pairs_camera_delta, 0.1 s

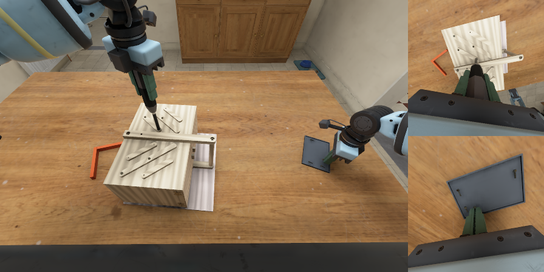R 456 88 626, 0 63 78, 49 -68 55, 2. L -142 -109 421, 0 62 78, 87 39 -31, 29. Base. Camera 571, 0 -62 -78

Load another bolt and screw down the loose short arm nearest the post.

R: position x=+0 y=+0 z=+1 rotation rx=-0.1 ry=+0.0 rz=+0.0 grip=-2 | L: position x=+0 y=+4 z=+6 rotation rx=-0.4 ry=+0.1 rz=+0.0 grip=-29
